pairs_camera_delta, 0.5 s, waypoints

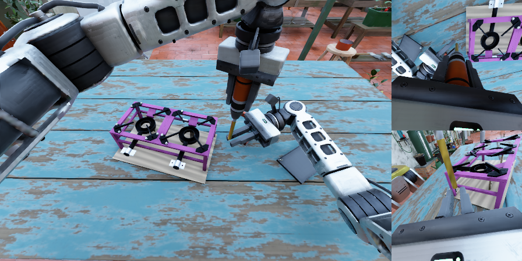R 110 28 479, -92 40 -6, -35 -71 61, 15. L 99 -66 362, 1 64 77, -84 -41 35, 34. Base. Head 0 50. Camera 476, 0 -64 -77

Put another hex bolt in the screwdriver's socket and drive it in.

R: position x=+24 y=-2 z=+1 rotation rx=+1.0 ry=+2.3 rz=-1.9 grip=-6 | L: position x=-10 y=-17 z=-12 rotation rx=-0.1 ry=+0.0 rz=-0.2 grip=-10 | base forward=+0 left=+0 turn_left=+0.0
